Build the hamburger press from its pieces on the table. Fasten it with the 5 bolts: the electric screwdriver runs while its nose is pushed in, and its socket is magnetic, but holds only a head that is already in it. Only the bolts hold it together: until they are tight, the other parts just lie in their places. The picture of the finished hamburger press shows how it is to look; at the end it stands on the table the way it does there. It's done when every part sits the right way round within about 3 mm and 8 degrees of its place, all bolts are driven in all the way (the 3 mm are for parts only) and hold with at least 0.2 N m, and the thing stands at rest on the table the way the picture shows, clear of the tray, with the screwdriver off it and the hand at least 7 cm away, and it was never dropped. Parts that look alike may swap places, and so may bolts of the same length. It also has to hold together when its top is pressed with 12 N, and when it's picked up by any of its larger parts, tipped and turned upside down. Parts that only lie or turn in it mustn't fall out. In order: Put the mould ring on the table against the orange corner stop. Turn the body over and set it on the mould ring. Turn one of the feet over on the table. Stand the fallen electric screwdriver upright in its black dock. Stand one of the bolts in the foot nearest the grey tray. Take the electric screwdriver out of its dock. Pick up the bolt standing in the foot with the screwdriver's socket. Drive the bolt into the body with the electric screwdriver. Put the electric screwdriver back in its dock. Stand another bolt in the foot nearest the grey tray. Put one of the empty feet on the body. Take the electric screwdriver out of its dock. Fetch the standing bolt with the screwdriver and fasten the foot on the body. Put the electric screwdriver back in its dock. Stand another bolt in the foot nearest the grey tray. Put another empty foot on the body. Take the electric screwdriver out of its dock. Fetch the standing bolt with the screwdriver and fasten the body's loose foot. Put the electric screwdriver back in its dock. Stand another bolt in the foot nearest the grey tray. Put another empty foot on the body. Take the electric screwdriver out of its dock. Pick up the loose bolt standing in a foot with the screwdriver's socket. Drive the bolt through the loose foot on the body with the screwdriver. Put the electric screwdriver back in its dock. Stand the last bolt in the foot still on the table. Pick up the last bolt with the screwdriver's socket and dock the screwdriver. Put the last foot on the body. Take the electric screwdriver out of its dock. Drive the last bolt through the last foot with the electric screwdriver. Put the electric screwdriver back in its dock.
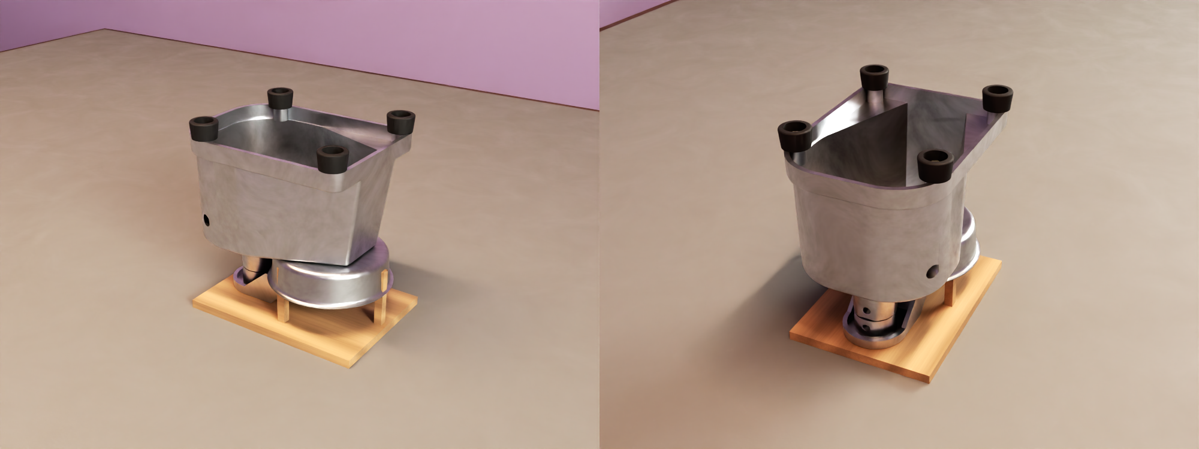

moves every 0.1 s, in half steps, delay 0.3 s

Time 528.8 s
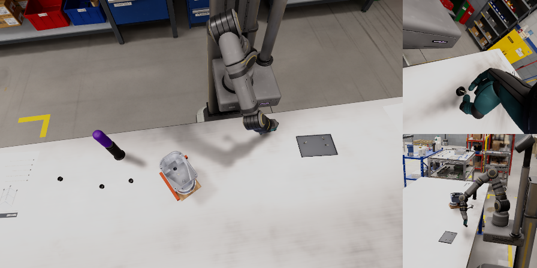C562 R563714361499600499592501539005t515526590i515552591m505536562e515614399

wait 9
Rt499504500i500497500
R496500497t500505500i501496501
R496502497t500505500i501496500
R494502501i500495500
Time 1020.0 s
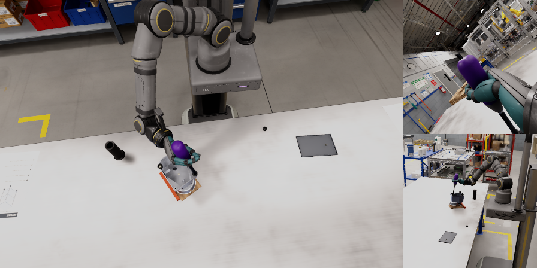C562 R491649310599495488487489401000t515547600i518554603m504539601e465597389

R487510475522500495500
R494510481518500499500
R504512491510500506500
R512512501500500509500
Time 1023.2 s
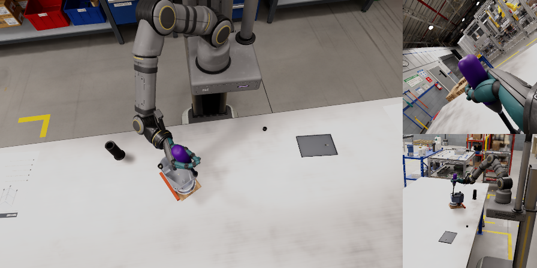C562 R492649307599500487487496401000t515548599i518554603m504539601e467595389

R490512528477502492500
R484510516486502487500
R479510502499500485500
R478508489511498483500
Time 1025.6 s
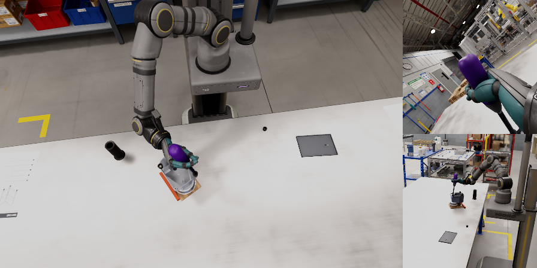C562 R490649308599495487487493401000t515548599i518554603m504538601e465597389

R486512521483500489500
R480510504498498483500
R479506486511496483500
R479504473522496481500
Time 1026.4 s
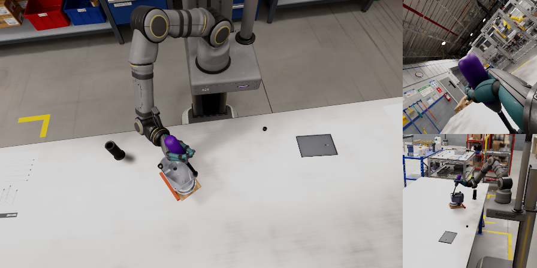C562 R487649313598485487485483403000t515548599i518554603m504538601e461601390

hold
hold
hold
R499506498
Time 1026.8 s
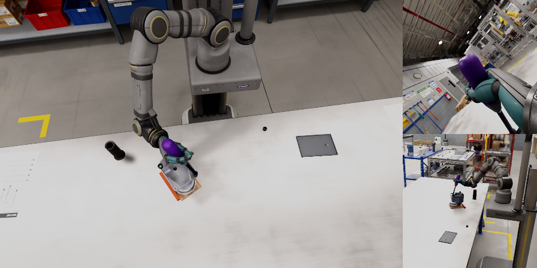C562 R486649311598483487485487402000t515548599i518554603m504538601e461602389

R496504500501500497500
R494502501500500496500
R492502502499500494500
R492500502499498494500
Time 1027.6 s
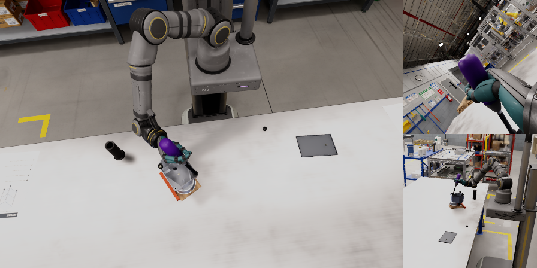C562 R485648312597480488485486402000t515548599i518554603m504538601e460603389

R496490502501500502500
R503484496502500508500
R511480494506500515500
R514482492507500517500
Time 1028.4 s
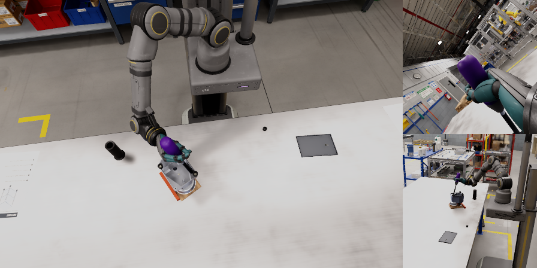C562 R485645311598484487485488402000t514548599i517554603m504538601e462599390

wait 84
Rm499494498
R512490498503500510500t502520488i500492498m499496499
R527478492506500519500t500514492i500496499m499498500
R544466485512500530500t500511495i500499500m499499500
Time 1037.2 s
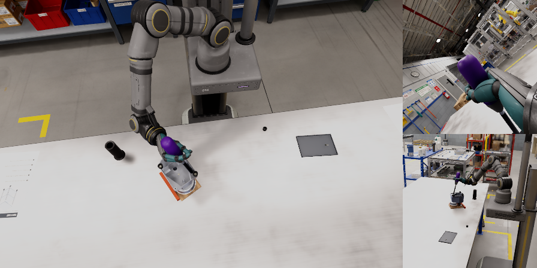C562 R486645311598486487485489402000t515548599i518554603m505538601e463598391

R550460480516500537500t500509496i500501500m500501501
R534456484514502531500t500507498i500501501
R509452495509504520500t500506498i501501501m500500501
R465456510506512511500t500506498i501501500
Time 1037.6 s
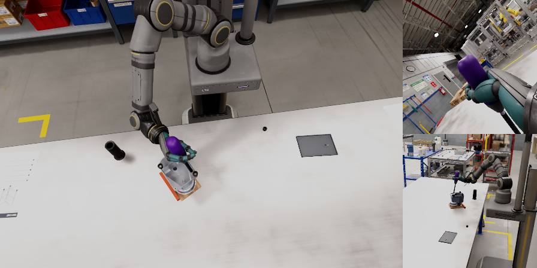C562 R490642310599496487486491401000t515547600i518556603m504540602e466593392

R429464525503520505500
R403476532502528504500t500506498
R395486534501532502500
R391494534502534504500i500500501
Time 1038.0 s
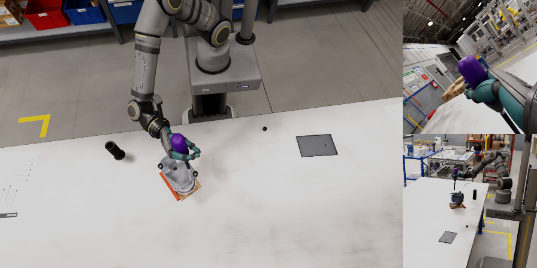C562 R490636309598508484484495401000t515545601i519559604m504542604e473585395

R391500534502536504500
R391504534502536504500
R393506533502536504500t500506498
R390508532502534504500
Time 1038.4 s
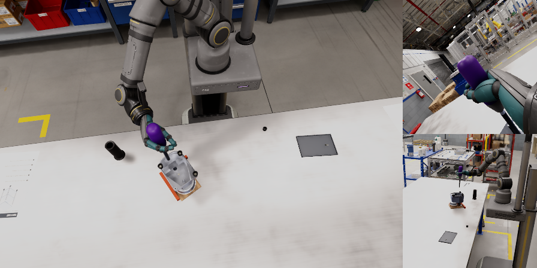C562 R474634314594509467467496406000t515544602i519560604m504543604e473581401

R388510533502534504500
R385514531502536504500
R385516528504536503500
R385518528504534503500
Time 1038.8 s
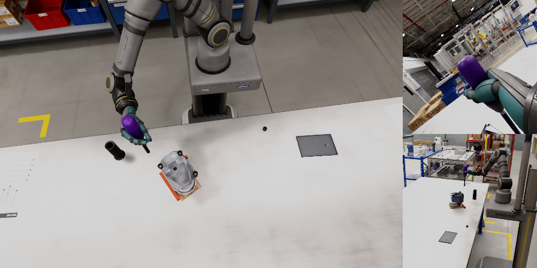C562 R456635319586511449449496414000t515543602i519561605m504543604e472581405

R386518530503534501500
R387520531503532501500t501507497
R390524532503532501500
R399530532504526503500
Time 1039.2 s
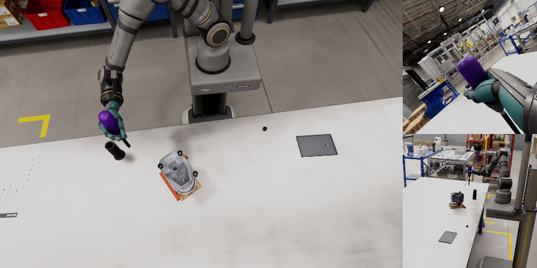C562 R437638323574513434434497425000t515543602i519561605m504543604e468582407

R409536529504522503500i499498500
R429540525
R452540517501508502500
R475532509m500497498
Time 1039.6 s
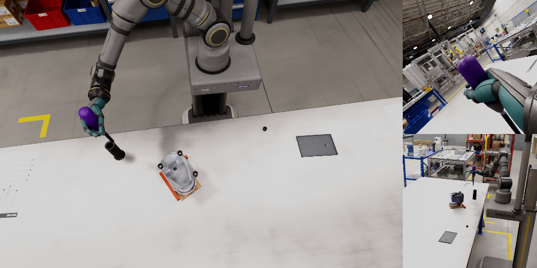C562 R420642328563513423423497436000t515544601i519561605m504543604e463586408

hold
hold
hold
Rm500498500
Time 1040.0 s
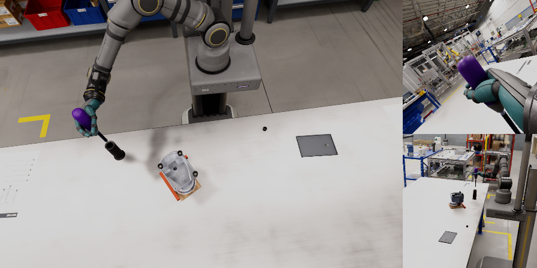C562 R412648331559514421420497440000t515544601i518561605m504542604e458592408

R502498499
Rt500506498
Rm500497499
hold
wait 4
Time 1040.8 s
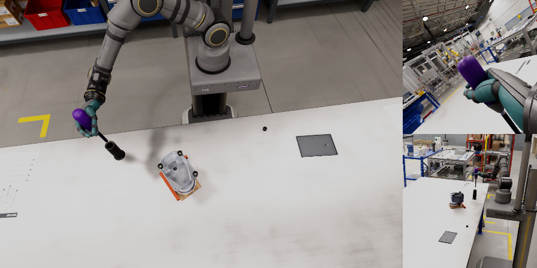C562 R411649331559514420420497440000t515543602i518561605m503543604e457592408

R502498499502500499500
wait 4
Rm500497498
hold
hold
hold
Rm501498500
hold
hold
hold
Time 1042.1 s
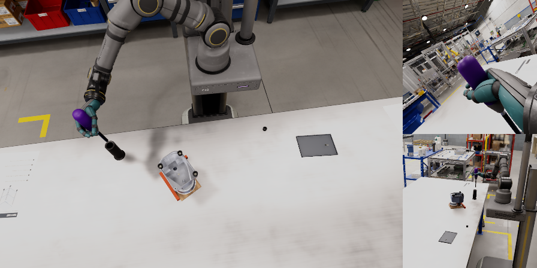C562 R412649331559514421420498440000t515543602i518561605m503542603e458592408

Ri500499500m500497498
R500500500
R500512500498500501500t500508497
R497526499497500499500
R499542498
R499554498497500499500i500498500
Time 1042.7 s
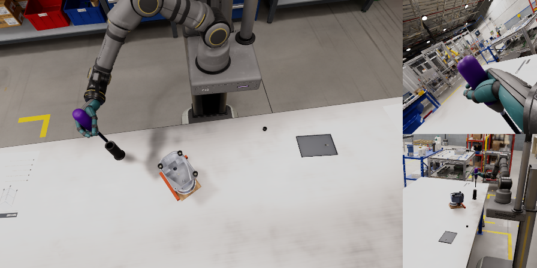C562 R412649331559514420420498440000t515543602i518561605m504542603e458592408

R502562499
R502568499
R502570499
R502568499
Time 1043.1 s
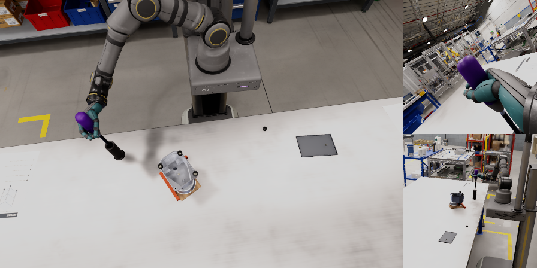C562 R411654331559512420420498440000t515543602i518561605m504542603e455596408

R502562499
R504556500
R504550500
R504544498
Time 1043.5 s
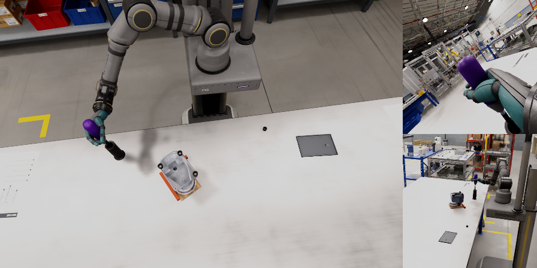C562 R411665331559511420420497440000t515543602i518562605m504542603e451604406

R502536499
R502530499
R500522500
R500518500t501508497
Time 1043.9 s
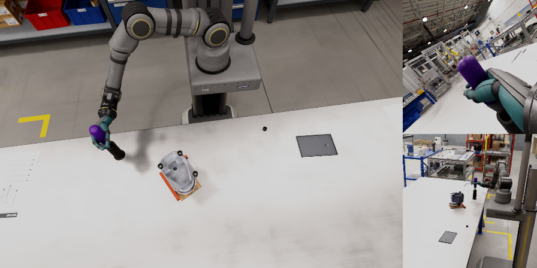C562 R412674331559511420420497440000t515543602i518562605m504542603e448610405

R500514500
R500510500
R500506500
hold
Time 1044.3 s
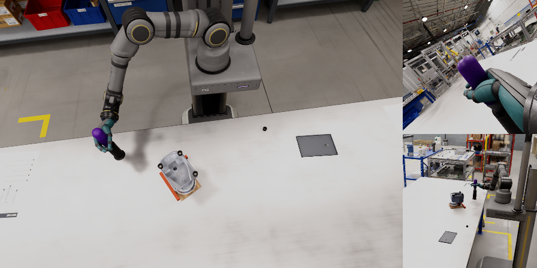C562 R412679331559511420420497440000t515543602i518562605m504542603e447614405

Ri500499500
R502500499
hold
Ri500498500
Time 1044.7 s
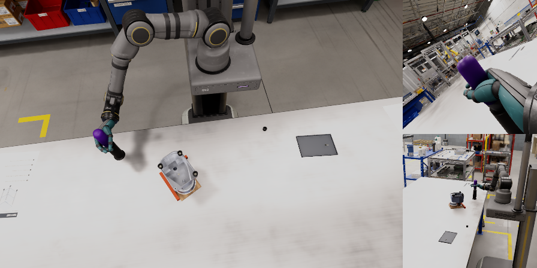C562 R411680331559512420420497440000t515543602i518562605m504542603e447615405

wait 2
R502500499t500506497m500498499
Rt500502499i500499500m500499500
Rt500499500i500501500m500501500
Rt500498500i500502500
Rt500498500i500502500m500502500
Rt500498500i500503500m500503500
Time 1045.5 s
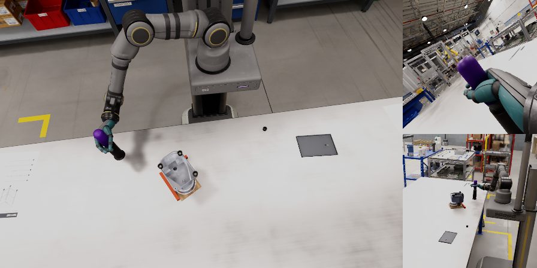C562 R411681331559512420420497440000t515544602i518562605m504543603e447615405

Rt500493501i500505500m500507500
Rt499477502i500512500m500514501
Rt498469501i500519499m500520501
Rt498472501i500518499m500519501
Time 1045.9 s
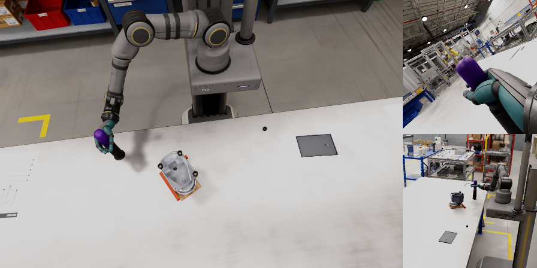C562 R412681331559512420420497440001t515541602i518565605m504545603e447615405

Rt499477501i500513499m500521501
Rt500483501m500518501
Rt500489500
hold
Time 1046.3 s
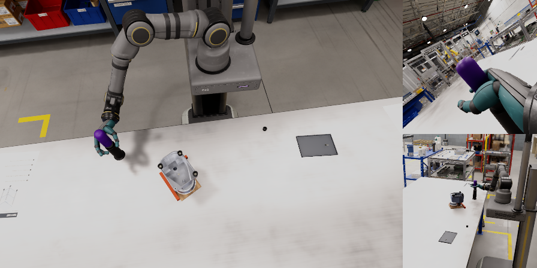C562 R412681331559512420420497440047t513514604i518583605m504564605e447615405

R500498500
R493498508
R484498520
R472492536
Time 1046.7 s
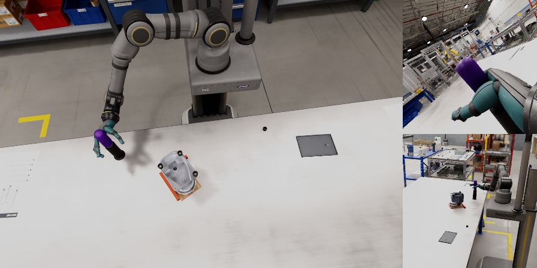C562 R412681331559512420420497440075t513498604i518589604m504581606e447615405

R465484549
R463474550
R466468546i500499500
R473470538i500497501
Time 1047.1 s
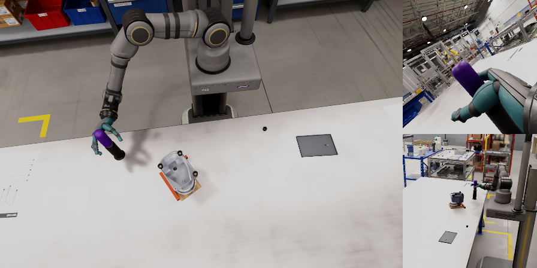C562 R409680335559512420420497440075t513497604i518589604m504582606e446615406

R479472529i500497501
R487482518i500496501
Ri500495500
hold
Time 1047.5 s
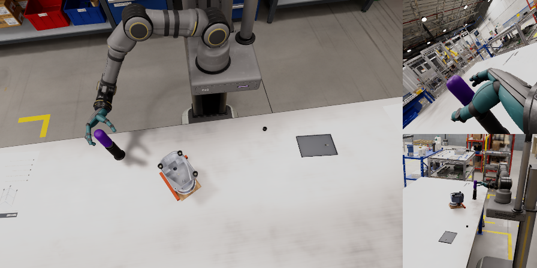C562 R403675342559512420420497440074t513497604i518587605m504582606e446614410

hold
hold
hold
hold
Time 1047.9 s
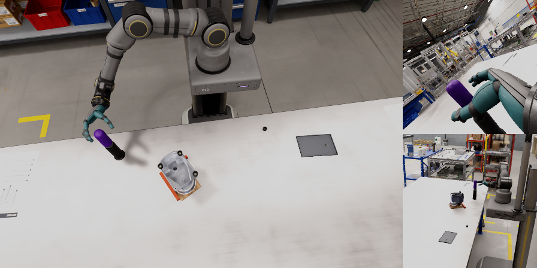C562 R402674344559512420420497440072t513497604i518581605m504582606e446613411

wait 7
Rt500498500i499502500m500492499
Rt500496500i497504500m500472490
Rt500494499i496506499m501458470
Rt500494499i496505499m501466463
Rm502482468
Rm501495483
hold
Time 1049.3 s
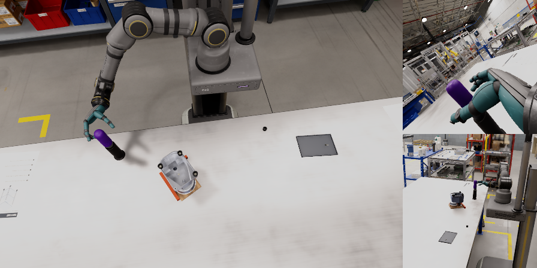C562 R402674344559512420420497440064t513494604i516586605m504554595e446613411

hold
Rm500500499
hold
hold
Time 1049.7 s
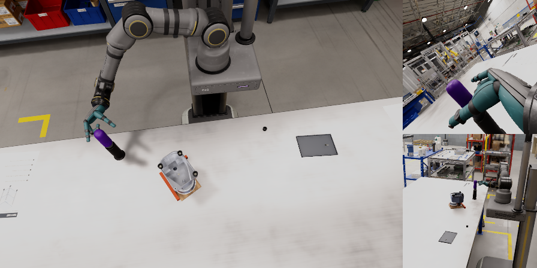C562 R402674344559512420420497440061t513489603i513589604m505537563e446613411

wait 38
R495492507
R485486519
R476478536
R470474546
R475480538
R485486522
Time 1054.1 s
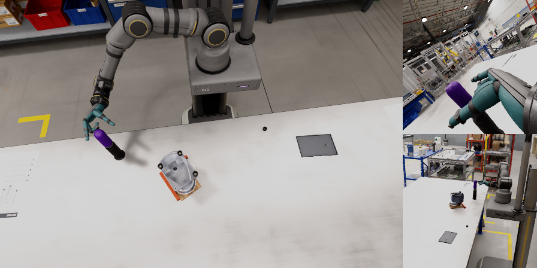C562 R401673345559512420420497440061t513489603i513589604m505537563e446612411

R493494508
hold
hold
hold
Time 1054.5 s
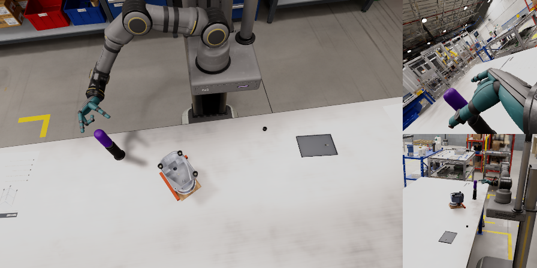C562 R397670351559512420420497440061t513489603i513589604m505537563e445612414

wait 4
Re505506502
R502498499
Re513512502
Re514512501
Re517518502
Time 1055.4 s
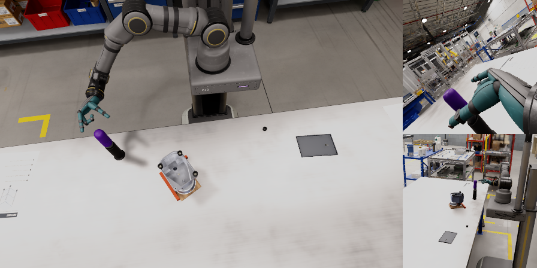C562 R397670351559512420420497440061t513489603i513589604m505537563e445612414

hold
Re517520502
Re518522504
Re522528504
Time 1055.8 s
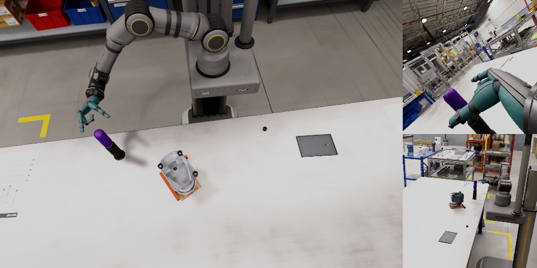C562 R397670351559512420420497440061t513489603i513589604m505537563e447614414

Re530538504
Re535546506
Re542554507
Re549562507
Re554570507
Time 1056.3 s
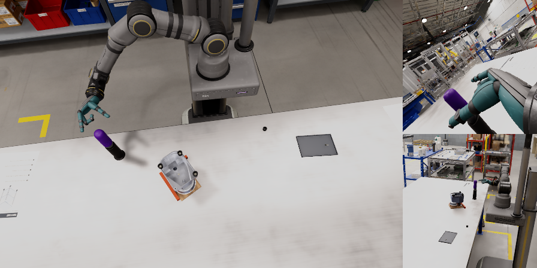C562 R397669351559512420420497440061t513489603i513589604m505537563e448615414

Re559578509
Re564586509
Re567592509
R501500497e569598510
Re572600511
R501502497e574604510
Re574604510
Re575604512
Re575604512
Re575604512
Re575604512
Re575604512
Re575604512
Re575604512
Re575604512
Re575604512
Re575604512
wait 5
R502496499
R515482499501498497500
R535466497506492494500t500503501i500498501
R559456495513484491500t500508501i499492501
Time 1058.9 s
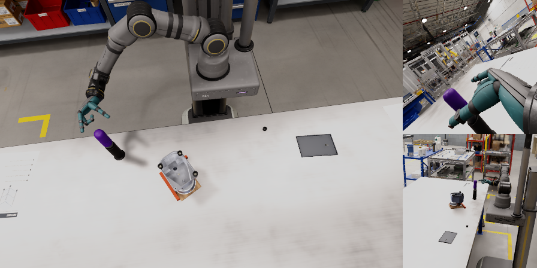C562 R397670351559512420420497440061t513489603i513589604m505537563e448615414

R579458494522474486500t500510498i499489497
R590466494528468485500t500512493i500489493
R595474492533464485500t500512487i500488486
R596480493535464485500t500510488i500490489
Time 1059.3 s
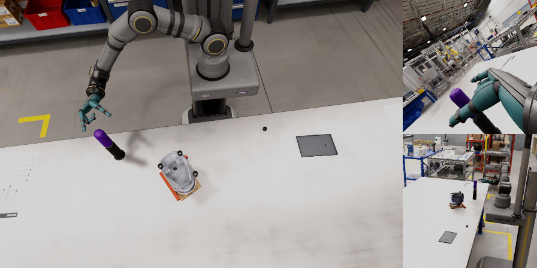C562 R401666351562512422422500438057t513492604i513586605m505537563e451610414

R595486494536464487500t501511492i501490493
R595488494537464489500t501510497i502490499
R595492494538464491500t501510499i501488500
R595494492539464492500t501510499i501489500
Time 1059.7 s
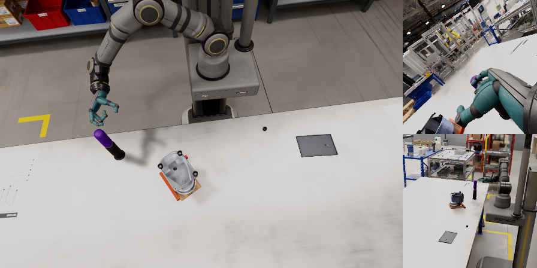C562 R416661351575518437434518427032t513508594i513569593m505537563e458601412

R597496491541466496500t501508500i501495500
R599498490541466500500i500497500
R601500489540468503500t500503500i500499500
R603502488540468506500t499499498i501493497m500500499
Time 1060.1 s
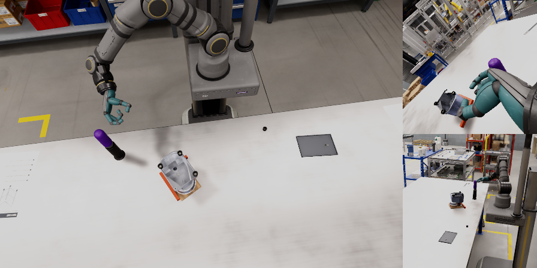C562 R431660350587524457451537421015t514519591i514556592m505537563e465594409

R604502487541468508500t501508495i503486493m500500497
R607504488539468513500t502516491i504481488
R610506488539468518500t502515493i503487492m500500497
R613508491536468521500t500495503i498511506m500500502
